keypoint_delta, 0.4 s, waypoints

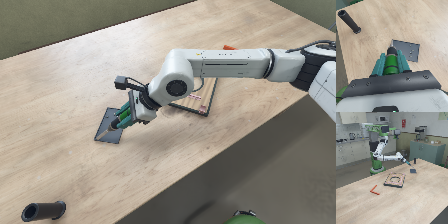R -141 409 217, -72 68 -11, -22 -7 97, 31. Base. Head -31 59. Camera 543, 0 86 51, 100 0 0

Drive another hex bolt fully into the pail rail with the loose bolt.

R534543510470470526476460460 B500500500
